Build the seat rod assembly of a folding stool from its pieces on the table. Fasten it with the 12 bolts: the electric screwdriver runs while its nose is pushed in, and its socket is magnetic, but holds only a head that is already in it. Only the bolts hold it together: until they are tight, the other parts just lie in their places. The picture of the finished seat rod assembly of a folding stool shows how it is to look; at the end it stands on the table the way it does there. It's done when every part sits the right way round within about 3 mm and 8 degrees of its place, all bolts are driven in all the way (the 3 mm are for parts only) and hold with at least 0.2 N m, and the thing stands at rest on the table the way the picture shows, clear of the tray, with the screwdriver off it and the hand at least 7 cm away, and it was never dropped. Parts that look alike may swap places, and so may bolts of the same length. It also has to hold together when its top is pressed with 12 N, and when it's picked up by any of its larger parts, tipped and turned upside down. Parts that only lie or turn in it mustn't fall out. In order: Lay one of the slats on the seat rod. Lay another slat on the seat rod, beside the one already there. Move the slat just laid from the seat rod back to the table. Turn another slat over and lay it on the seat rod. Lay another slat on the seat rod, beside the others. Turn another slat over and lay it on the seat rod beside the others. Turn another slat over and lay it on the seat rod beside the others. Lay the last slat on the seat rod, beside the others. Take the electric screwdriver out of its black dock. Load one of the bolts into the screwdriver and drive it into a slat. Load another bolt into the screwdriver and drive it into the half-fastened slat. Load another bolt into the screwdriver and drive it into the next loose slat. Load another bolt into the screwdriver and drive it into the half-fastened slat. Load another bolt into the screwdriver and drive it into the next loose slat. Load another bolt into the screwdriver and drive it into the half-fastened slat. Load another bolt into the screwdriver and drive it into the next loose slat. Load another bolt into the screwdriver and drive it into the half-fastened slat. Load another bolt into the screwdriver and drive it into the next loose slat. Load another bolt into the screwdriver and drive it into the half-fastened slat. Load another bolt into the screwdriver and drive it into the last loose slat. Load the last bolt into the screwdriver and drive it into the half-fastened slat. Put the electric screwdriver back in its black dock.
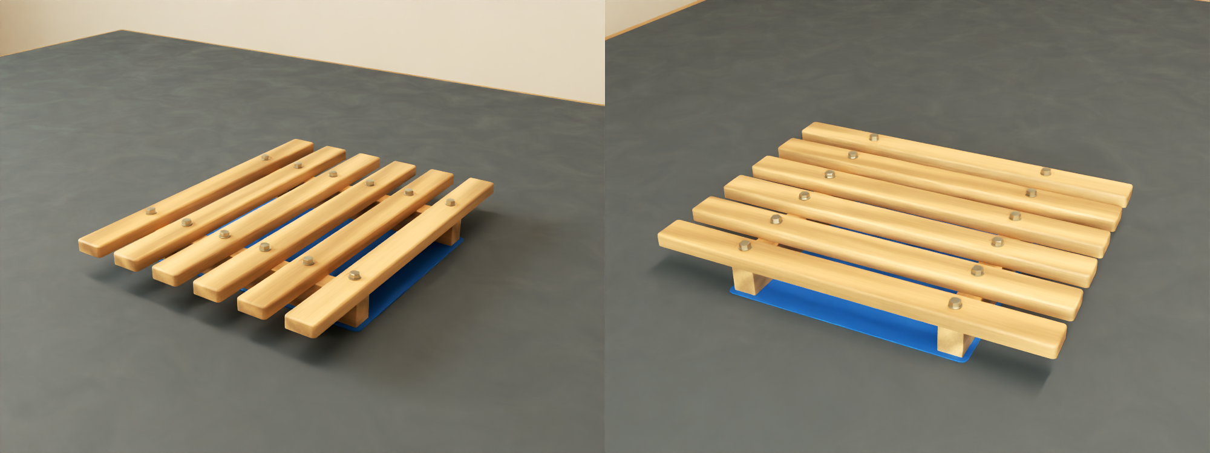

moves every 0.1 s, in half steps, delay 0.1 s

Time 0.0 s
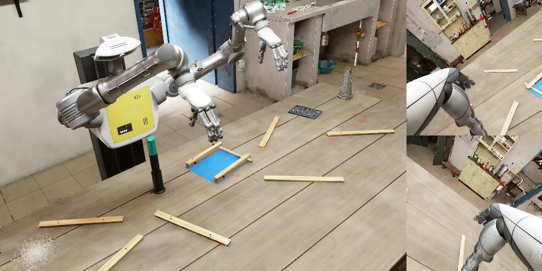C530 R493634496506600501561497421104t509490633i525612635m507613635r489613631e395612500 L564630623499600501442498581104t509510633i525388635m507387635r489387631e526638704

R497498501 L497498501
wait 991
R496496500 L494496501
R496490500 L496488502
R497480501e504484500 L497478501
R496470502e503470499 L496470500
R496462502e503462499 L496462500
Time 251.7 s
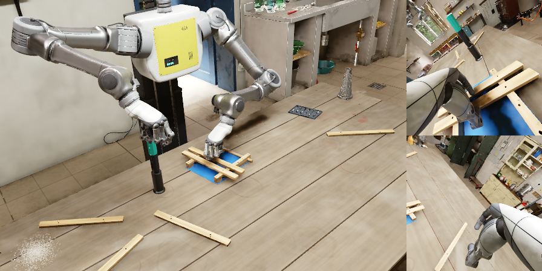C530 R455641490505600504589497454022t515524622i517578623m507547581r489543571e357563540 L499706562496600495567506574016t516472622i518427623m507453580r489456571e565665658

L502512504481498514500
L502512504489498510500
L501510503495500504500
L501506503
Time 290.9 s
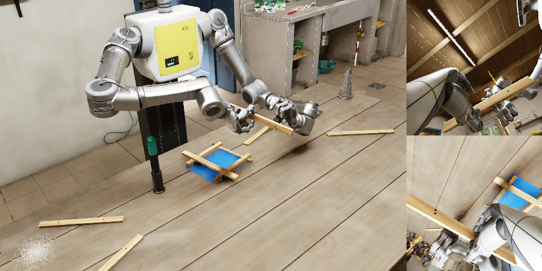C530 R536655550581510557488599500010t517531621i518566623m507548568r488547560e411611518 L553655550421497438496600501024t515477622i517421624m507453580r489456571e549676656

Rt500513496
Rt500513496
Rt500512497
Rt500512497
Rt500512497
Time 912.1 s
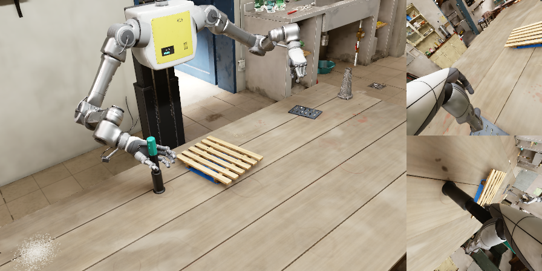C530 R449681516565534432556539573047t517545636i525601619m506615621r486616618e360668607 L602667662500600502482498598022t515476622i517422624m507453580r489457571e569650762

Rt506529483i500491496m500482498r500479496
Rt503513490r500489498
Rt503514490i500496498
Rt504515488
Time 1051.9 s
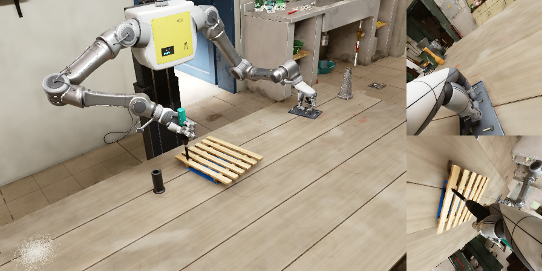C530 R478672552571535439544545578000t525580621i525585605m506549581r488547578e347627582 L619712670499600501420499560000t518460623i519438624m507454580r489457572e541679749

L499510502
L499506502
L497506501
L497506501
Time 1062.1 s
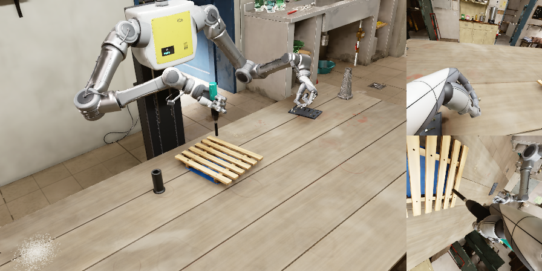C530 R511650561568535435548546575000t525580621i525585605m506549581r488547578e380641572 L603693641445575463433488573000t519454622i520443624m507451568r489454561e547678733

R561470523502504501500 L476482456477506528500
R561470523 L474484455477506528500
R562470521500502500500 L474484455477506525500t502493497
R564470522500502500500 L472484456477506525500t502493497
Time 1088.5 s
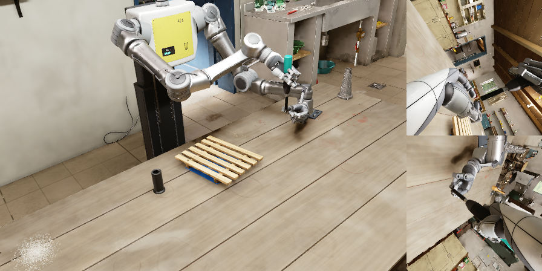C530 R577637579531536412576546546000t525580621i525585605m506549580r488546577e465633590 L576677594413472459457501590004t517464622i518434624m507453574r489455566e543675696

Lm500500502r500501504
Lm500500502
hold
Lm500500502
Lm499500502
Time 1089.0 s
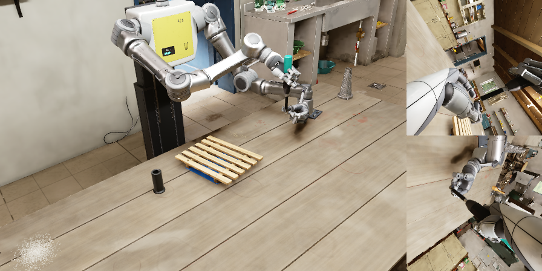C530 R577637579531536412576546546000t525580621i525585604m506549580r488546577e465633590 L576677594413472459457501590005t517464622i518434624m507452578r489456571e543675696

hold
hold
Lm500500501
hold
hold
Lm500500501
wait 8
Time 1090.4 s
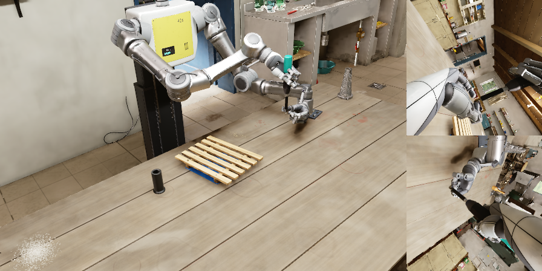C530 R577637579531536412576546546000t525580621i525585604m506549580r488546577e465633590 L576677594413472459457501590005t517464622i518434624m507453580r489456571e543675696

hold
R491494499 L507500507
R483490494 L524506515
R471490486 L539510532504498493500t500496500i500504500
R459492478 L546512551513496484500t500497499i500502499m500500499
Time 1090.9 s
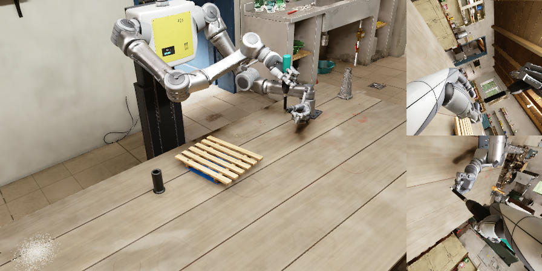C530 R576636579531536412576546546000t525580621i525585604m506549580r488546577e464634589 L579678596413472459457501590005t517464622i518434624m507453580r489456571e545674696

R450498470502498501500 L539512561518496476500t500494499i501506498m500500497r500500497
R441504462502496501500 L525510564520496472500t501491497i502509496m500500496
R438510456503496499500 L519508562523494472500t501491497i502509496r500500497
R439514451501496498500 L518508561524494470500t500494498i501506498m500500497r500500497
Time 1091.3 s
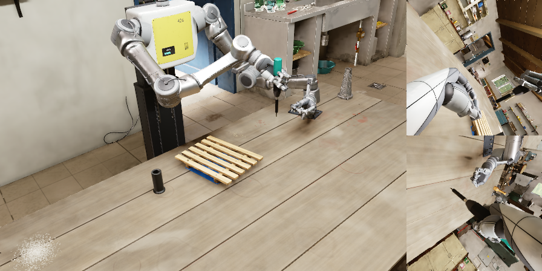C530 R565637571533537413575546548000t525580621i525585604m506549580r488546577e454636583 L589683610412494453454497588000t519457620i520442621m507453577r489456569e549674707

R440514452500494500500 L519506560522496469500t499505502i499496503m500500502r500500503
R443514456502494501500 L519506562521496471500
R442514458502496501500 L518508561523494472500
R441516459502496501500m499500495 L518508561523494472500i499498501m500500502
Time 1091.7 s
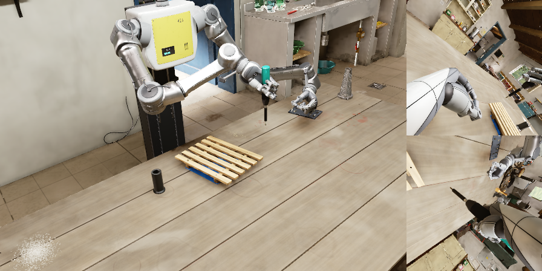C530 R553640561537537415573546551000t525580621i525585604m506549580r488546577e439639576 L594686623416522451448492585000t518460622i519439623m507453578r489456571e551676721

R440514457502496501500i500493498 L518506561523494472500m500500502
R439514454500496500500 L518506561524494470500
R441514455501494498500 L517506559522496469500
R442516458503494499500 L515506555521496471500
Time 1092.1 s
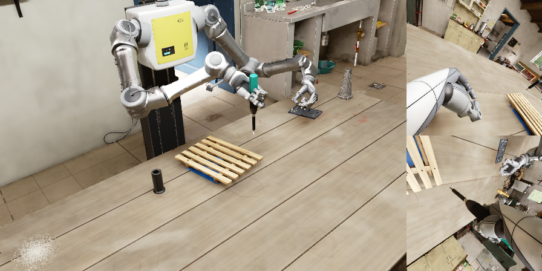C530 R540644552540536416571546553000t525580621i525585604m505549580r488546577e423641571 L600689637426548453442489581000t518460622i519438624m507453580r489456571e552675735

R442514458502496501500 L515508555523494472500
R443516456502496501500 L514508556523494472500
R443516456502494501500 L513508558524496470500
R443516456500494500500 L513510558524496470500
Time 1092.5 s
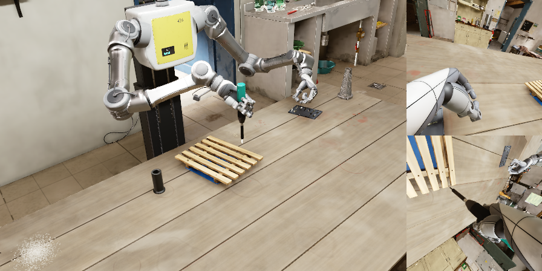C530 R528648542543537418569546557000t525580621i525585604m505549580r488546577e408640569 L604692650441570461436489576000t518460622i519438624m507453580r489456571e553673746

R444516454500496500500 L515510557523494472500
R445512453502496501500 L515510557523494472500
R444512454502494501500 L513510558524496470500
R441512459503494499500 L513510558524496470500
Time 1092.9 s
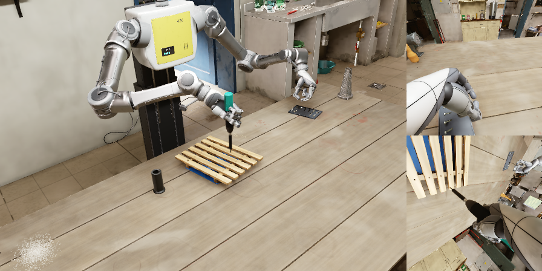C530 R517652532546536419566546559000t525580621i525585604m505549580r488546577e394637568 L609694663460587473431491572000t518460622i519438624m507453580r489456571e552671756

R439518461503496499500 L514510559521494471500e486498529
R446520463500496500500 L515510557521494471500
R462528471502496501500 L516514556524494470500
R479532484502498501500 L518518557524494470500
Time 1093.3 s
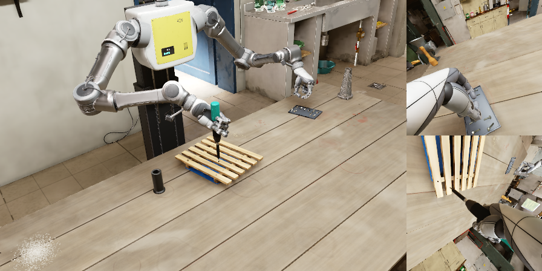C530 R506656525549536421565546561000t525580621i525585604m505549580r488546577e381632568 L613696675478596485427494568000t518460622i519438624m507453580r489456571e548670764

R492534495 L516530549521496475500
R496532500 L511540538516496482500
R497526501 L504542524509498489500
R498520503 L500538512
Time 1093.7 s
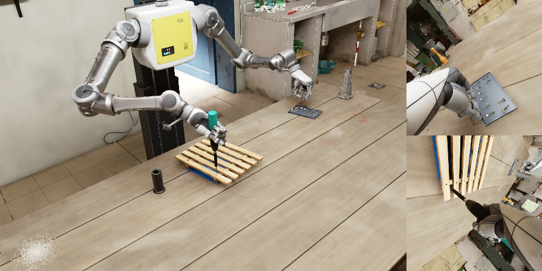C530 R504664522550537421564546562000t525580621i525585604m505549580r488546577e379634569 L618703687498600500423498564000t518460622i519438624m507453580r489456571e544670769

R498512503 L498524503
hold
hold
hold
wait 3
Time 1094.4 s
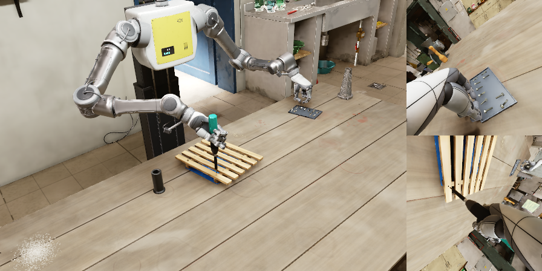C530 R504667522550537421564546562000t525580621i525585604m505549580r488546577e379636570 L618708688498600501424498564000t518460622i519438624m507453580r489456571e541672769

hold
hold
hold
hold
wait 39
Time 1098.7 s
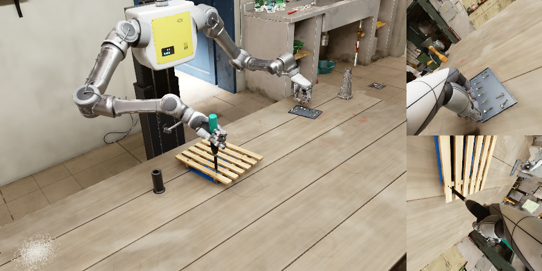C530 R504667522550537421564546562000t525580621i525585604m505549580r488546577e379636570 L618708688498600501424498564000t518460622i519438624m507453580r489456571e541672769

hold
R497498501
R497502501
R497504501
R499502502
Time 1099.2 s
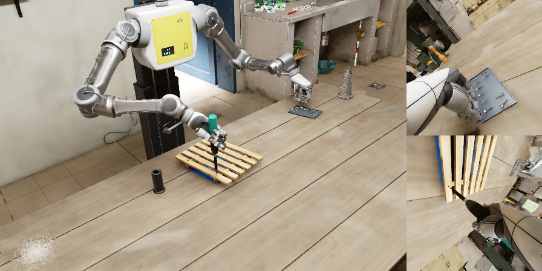C530 R503667522550537421564546562000t525580621i525585604m505549580r488546577e379636570 L618708688498600501424498564000t518460622i519438624m507453580r489456571e541672769

R499500502
R499500502
R499502502
R498500503
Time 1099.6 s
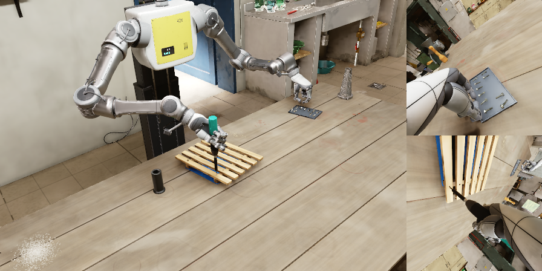C530 R503668522550537421564546562000t525580621i525585604m505549580r488546577e379637571 L618708688498600501424498564000t518460622i519438624m507453580r489456571e541672769

R498500503
hold
R495498504
R495498504
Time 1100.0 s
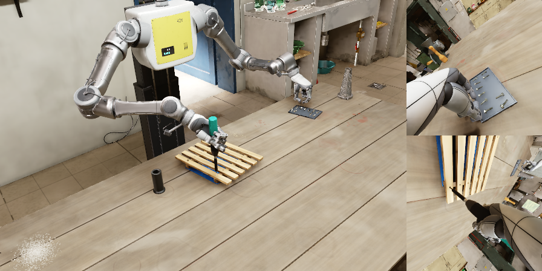C530 R504669522550537421564546562000t525580621i525585604m505549580r488546577e379637571 L618708688498600501424498564000t518460622i519438624m507453580r489456571e541672769

R495500504
Rm500500495
hold
R498498503
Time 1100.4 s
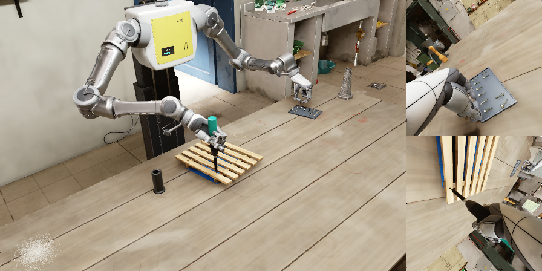C530 R503669522550537422564546562000t525580621i525585604m506549580r488546577e379637571 L618708688498600501424498564000t518460622i519438624m507453580r489456571e541672769

R497498505
R497500505
hold
R499496502
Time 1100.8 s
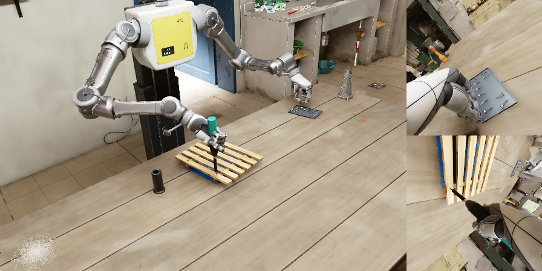C530 R503670523550537421564546562000t525580621i525585604m506548580r488546577e378638571 L618708687498600501424498564000t518460622i519438624m507453580r489456571e541672769

R500496500
hold
hold
R499496502
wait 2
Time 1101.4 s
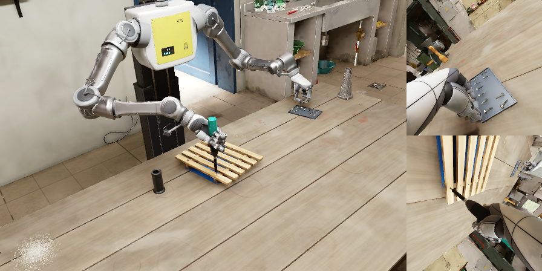C530 R503670522550537421564546562000t525580621i525585604m506549580r488546577e379638571 L618708688498600501424498564000t518460622i519438624m507453580r489456571e541672769

hold
hold
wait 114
R498500503
R498502503
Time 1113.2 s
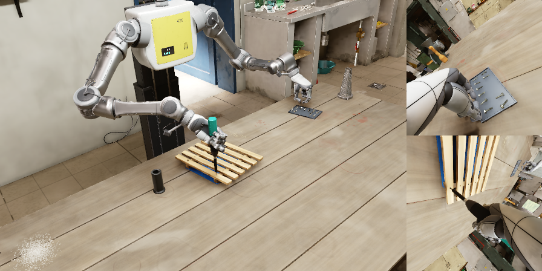C530 R503670522550537421564546562000t525580621i525585604m506549580r488546577e379638571 L618708688498600501424498564000t518460622i519438624m507453580r489456571e541672769

R496504502
R496504502
R498504503
R498504503
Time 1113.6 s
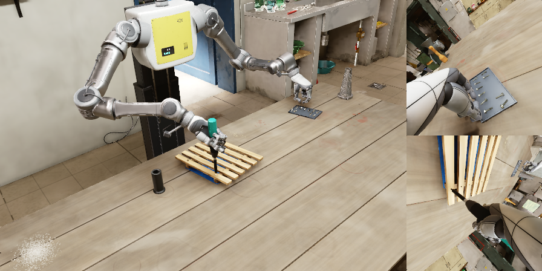C530 R503671522550537421564546562000t525580621i525585604m506549580r488546577e379638572 L618708688498600501424498564000t518460622i519438624m507453580r489456571e541672769

R499506502
R500506500
R498506499
R498508499500500500500
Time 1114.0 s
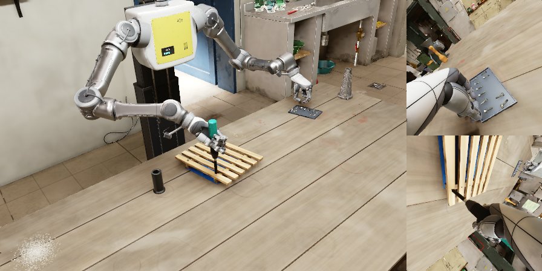C530 R503673522550537422564546562000t525580621i525585604m506548580r488546577e379639572 L618708688498600501424498564000t518460622i519438624m507453580r489456571e541672769

R498508499m500500495
hold
hold
R497506501
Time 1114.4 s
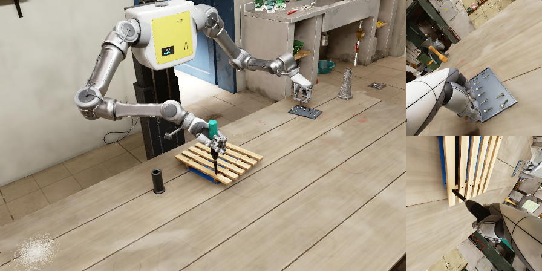C530 R503673522550537422564546562000t525580621i525585604m506548580r488546577e379639572 L618708688498600501424498564000t518460622i519438624m507453580r489456571e541672769

hold
hold
R497506501
hold
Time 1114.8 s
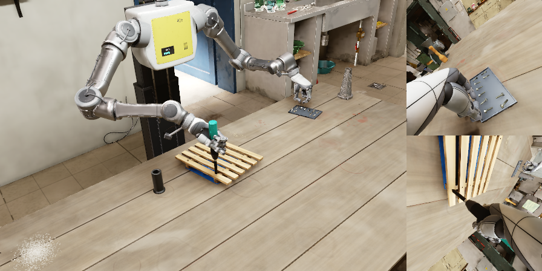C530 R503673522550537422564546562000t525580621i525585604m506548580r488546577e379639572 L618708688498600501424498564000t518460622i519438624m507453580r489456571e541672769

hold
R496506502
R496508502
hold
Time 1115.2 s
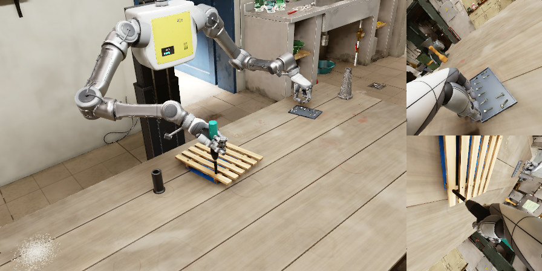C530 R503674522550537422564546562000t525580621i525585604m506548580r488546577e379639572 L618708688498600501424498564000t518460622i519438624m507453580r489456571e541672769

hold
R499506502
hold
R497508501
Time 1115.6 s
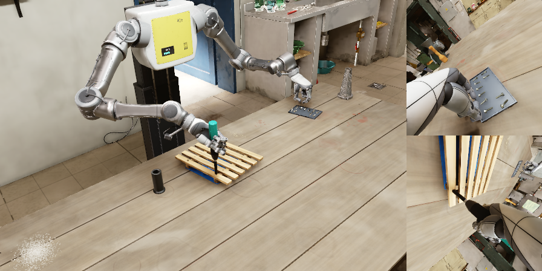C530 R503674522550537422564545562000t525580621i525585604m506548580r488546577e379639572 L618708688498600501424498564000t518460622i519438624m507453580r489456571e541672769

hold
hold
R497508501
hold
